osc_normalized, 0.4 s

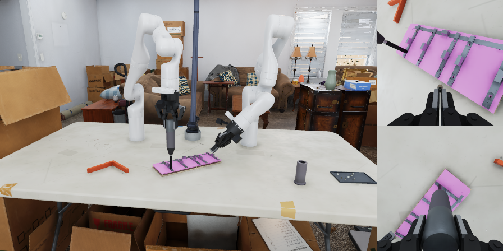R 487 -36 228, -1 -1 -100, -26 -97 1, 37. L 386 152 91, 18 -68 -71, -80 32 -51, 2. Camera 1583 190 542, -95 -13 -28, -13 99 0

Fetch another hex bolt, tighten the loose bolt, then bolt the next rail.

[0.000, 0.000, 0.000, 0.000, 0.000, 0.000, 1.00, -0.022, -0.311, -0.049, -0.207, 0.422, 0.429, 0.98]
